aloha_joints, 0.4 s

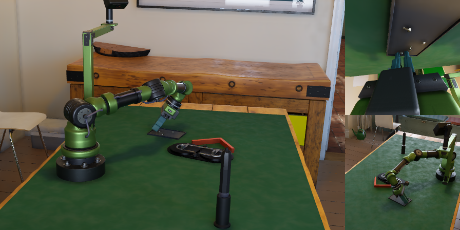R joints -41 80 60 42 -66 112 29, 186 493 781, -55 -10 -83, 17 -99 0, 12. Camera 495 -1532 1449, -11 95 -29, 99 12 3
[-0.716, 1.402, 1.039, 0.741, -1.147, 1.948, 0.501, 0.13]

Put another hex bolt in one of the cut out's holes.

[-0.719, 1.402, 1.038, 0.737, -1.147, 1.950, 0.499, 0.00]
